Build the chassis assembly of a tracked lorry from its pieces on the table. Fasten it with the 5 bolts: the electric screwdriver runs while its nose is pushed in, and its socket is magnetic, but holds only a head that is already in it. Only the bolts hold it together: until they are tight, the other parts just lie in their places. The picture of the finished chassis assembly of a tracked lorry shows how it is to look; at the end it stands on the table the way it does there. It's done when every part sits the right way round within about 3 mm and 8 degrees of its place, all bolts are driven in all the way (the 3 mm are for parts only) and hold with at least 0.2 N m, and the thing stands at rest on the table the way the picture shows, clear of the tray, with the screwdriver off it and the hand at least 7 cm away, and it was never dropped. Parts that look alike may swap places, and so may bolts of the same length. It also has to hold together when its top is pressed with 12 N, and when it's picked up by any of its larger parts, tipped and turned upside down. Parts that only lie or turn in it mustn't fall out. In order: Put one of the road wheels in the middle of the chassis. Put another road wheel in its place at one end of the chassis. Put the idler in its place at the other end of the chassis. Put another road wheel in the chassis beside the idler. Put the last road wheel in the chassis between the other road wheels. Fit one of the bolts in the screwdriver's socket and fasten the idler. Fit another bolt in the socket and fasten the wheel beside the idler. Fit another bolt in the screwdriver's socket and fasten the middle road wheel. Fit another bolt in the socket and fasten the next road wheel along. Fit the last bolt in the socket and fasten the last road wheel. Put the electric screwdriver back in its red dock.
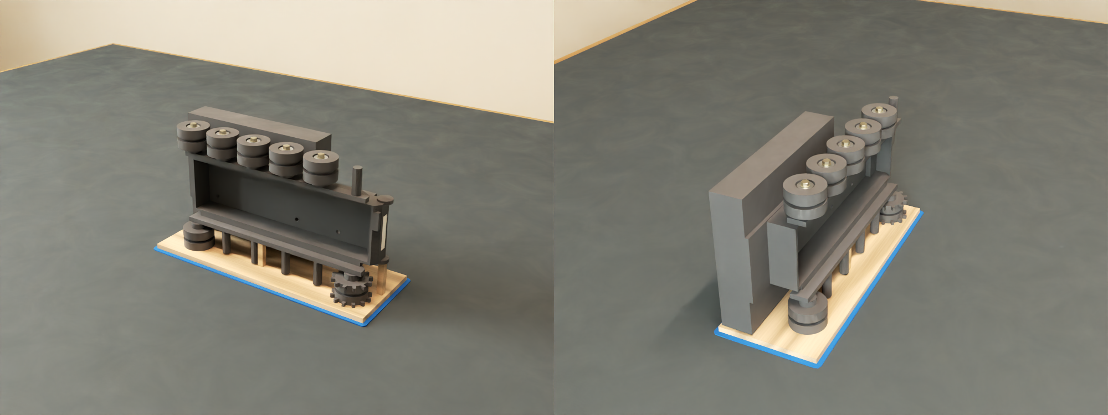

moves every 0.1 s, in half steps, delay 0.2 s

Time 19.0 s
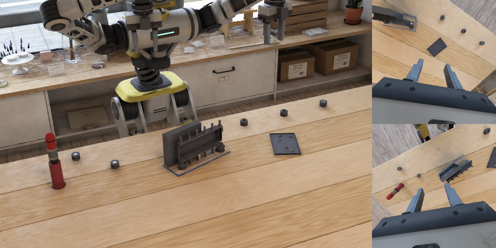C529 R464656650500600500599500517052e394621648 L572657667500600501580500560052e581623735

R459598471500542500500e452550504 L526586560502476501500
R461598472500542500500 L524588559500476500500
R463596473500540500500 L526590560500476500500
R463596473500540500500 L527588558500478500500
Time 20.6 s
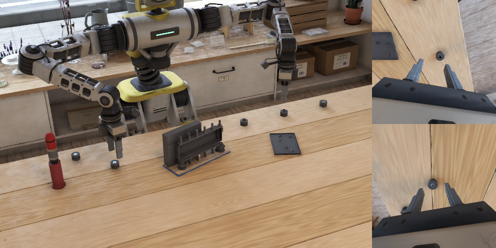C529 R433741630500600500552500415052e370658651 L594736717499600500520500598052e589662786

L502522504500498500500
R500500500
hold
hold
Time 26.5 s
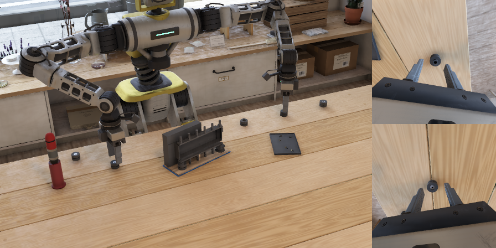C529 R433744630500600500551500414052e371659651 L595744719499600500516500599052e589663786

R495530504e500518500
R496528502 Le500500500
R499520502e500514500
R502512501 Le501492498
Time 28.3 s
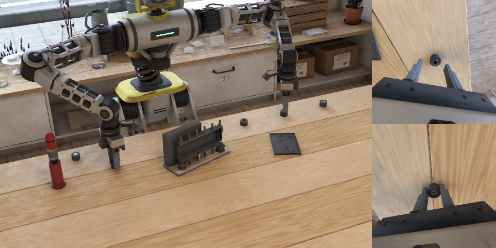C529 R432751631500600500551500414029e371663651 L595744719499600500516500599052e589663786

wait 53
R500494500 L499504502
R502486501 L498510503
R509466501 L498520503
R519442500500498500500 L498528503
R535426501500496500500 L499530502
R553420503500496500500 L499524502500498500460
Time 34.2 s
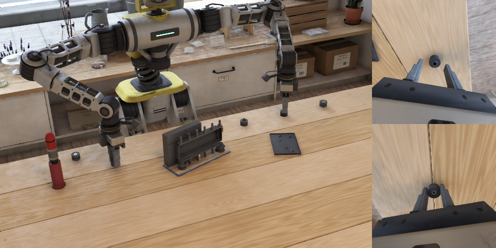C529 R433745631500600500551500414029e370661651 L595747720499600501516500599052e589663785

R571422505500496500500 L500514500500498500460
R584430507500496500500e563466455 L500504500500500500463
R591438507502496501500
R594442506500494500500
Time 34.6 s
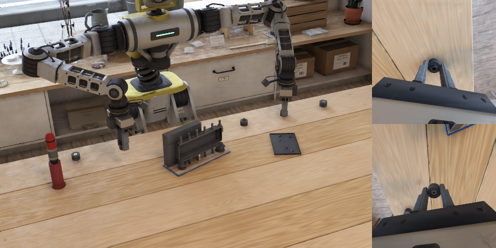C529 R446728632500600500554499416029e379656645 L594751720499600501515499599029e590663783

R595446507501494498500
R597450506501496498500
R599456505500496500500
R601462506500496500500e599472481
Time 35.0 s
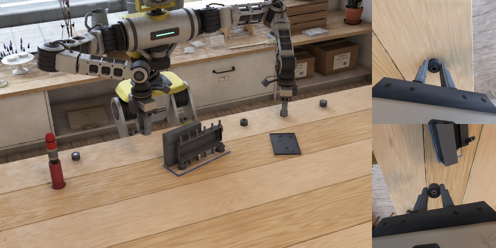C529 R466716633500600500557500418029e397649636 L594751720499600501515499599029e590663783

R604468508498496499500
R604476508498494499500
R597496509
R585522505501496498500
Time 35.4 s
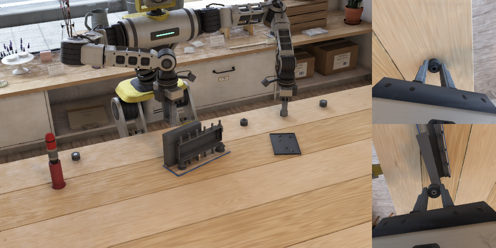C529 R488708635500600500560500420029e419645633 L594751720499600501515499599029e590663783

R561538502
R533542500499498497500
R513532502498498499500
R504518501
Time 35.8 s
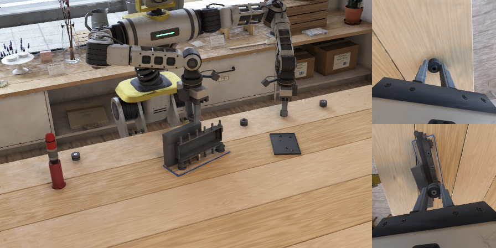C529 R504713636500600501562500421029e433648633 L594751720499600501515499599029e590663783

hold
hold
hold
hold
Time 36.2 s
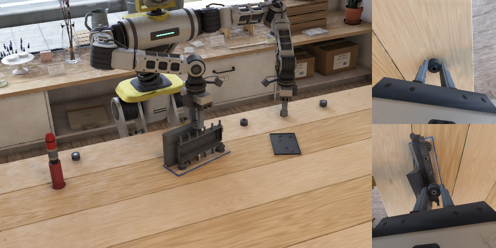C529 R505716636500600500562500422029e434650633 L594751720499600501515499599029e590663783

R500500500
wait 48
R499504502
R498510503
R499512502
R500512500
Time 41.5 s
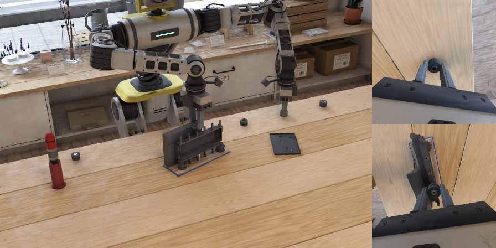C529 R505717636500600500562500422029e434650633 L594751720499600501515499599029e590663783

R500514500500490500500
R500518500500478500500
R501520498500474500500
R503518499500476500500
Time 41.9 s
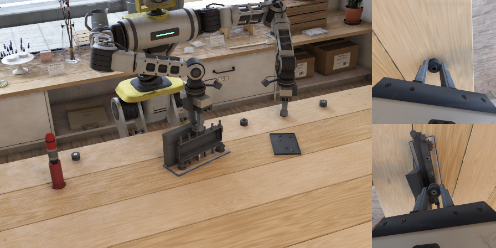C529 R505720636500600500566500425029e434651633 L594751720499600501515499599029e590663783

R502518501500492500500
R499518502500512500500
R500518500500524500500
R498518499500528500500
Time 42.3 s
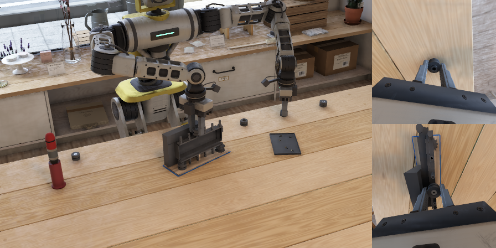C529 R505724636500600500572500431029e434654633 L594751720499600501515499599029e590663783

R498520499500530500500
R501520498502530501500
R501520498502530501500
R502520501500526500500
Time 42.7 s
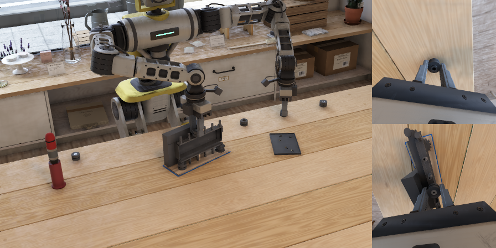C529 R505724636501600500556500417029e434654633 L594751720500600500515500599029e590663783

R502518501500508500500
R499518502500488500500 L501504498500500500500
R499514502500476500500
R498512499502472501500
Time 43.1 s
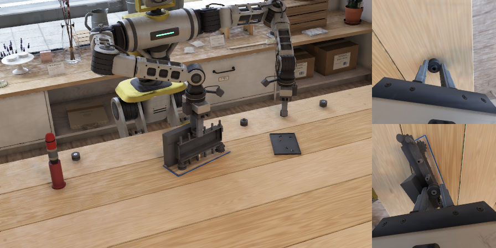C529 R505724636501600499551499414029e434654633 L594751720500600500515500599029e590663783

R498512499502480501500
R500512500
hold
hold
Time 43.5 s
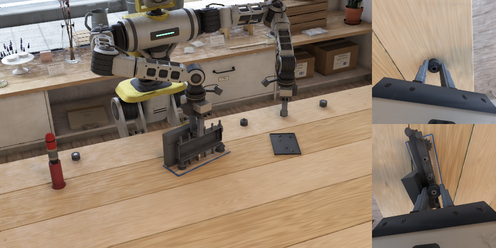C529 R505724636501600500562499422029e434654632 L594751720499600501515500599029e590663783

hold
hold
Re493556496
Le500500500
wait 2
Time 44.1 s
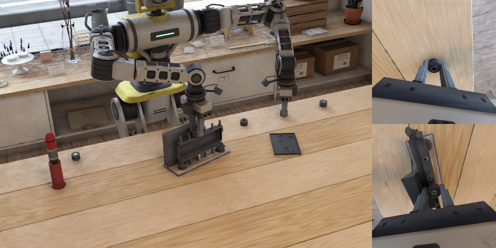C529 R505724636501600500562499422029e433660632 L594751720499600501516499599029e590664784

hold
hold
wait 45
R500512500502500501514
R500512500502500501510 L500498500
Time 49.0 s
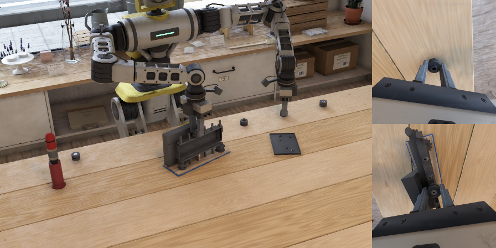C529 R505724636501600500562499422029e433660632 L594751720500600500515500599029e590663783

R500504500 L498490499499498502500
R500494500 L492468490496488509500
R500490500 L484446480492472519500
R502482501 L472432465489458531500
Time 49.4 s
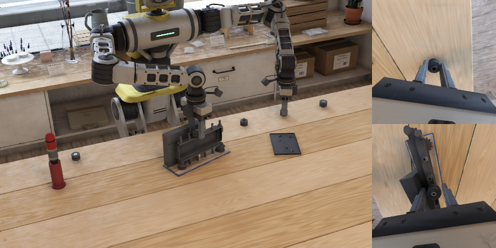C529 R505725636500600500562500422039e433660632 L594748719497600499512501599029e589663785

R502470501 L458428451489446543500
R503458502504500491500 L450426441493440551500
R508450505510500478515 L447428434496440554500
R520444513519500464500 L445430431501444558500
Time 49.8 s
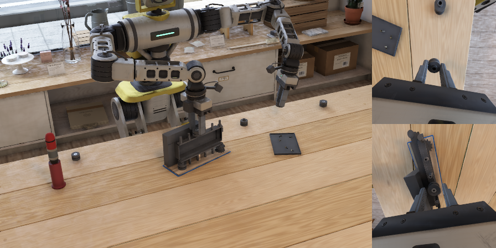C529 R505719637503600501562499422039e432658632 L585733709471595486473505596029e589663786

R532444521526500453500 L444432432505446558500
R541448529529500445500 L442434431510448561500
R547452533529500440500 L443434430513452564500
R552454537531500441500 L445434431517456566500
